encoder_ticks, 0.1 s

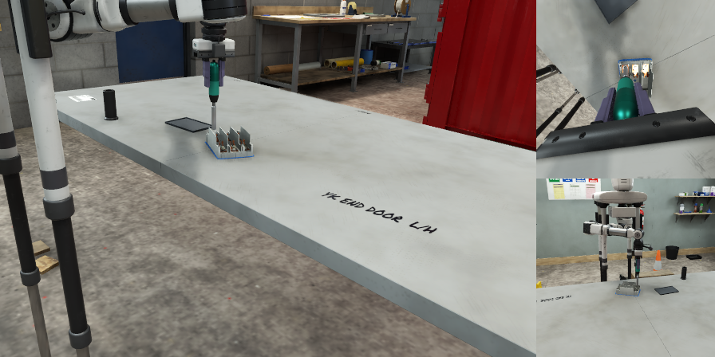R joints 61 98 -89 122 -83 87 -15, 648 0 946, 0 0 -100, 97 -25 0, 31. Torso joints 655. Base. Camera -194 -1081 1210, 65 65 -38, 72 -70 4
2748,3160,1038,3437,1109,3036,1879,31,655,0,0,2048

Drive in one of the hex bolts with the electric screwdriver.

2748,3149,1035,3439,1098,3039,1880,1,655,0,0,2048
